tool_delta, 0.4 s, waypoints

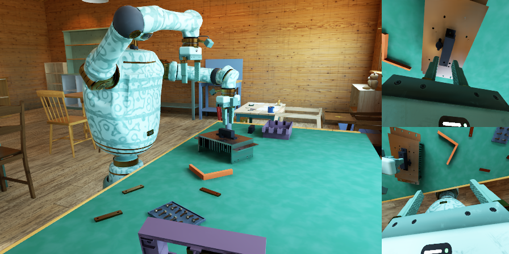R 0 72 1113, 0 100 0, -41 0 -91, 110. L 168 279 1265, 0 100 -1, 77 0 64, 31. Base. Camera 445, 0 23 97, 100 1 0

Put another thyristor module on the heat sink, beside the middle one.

R500500500 L500500488500500500500
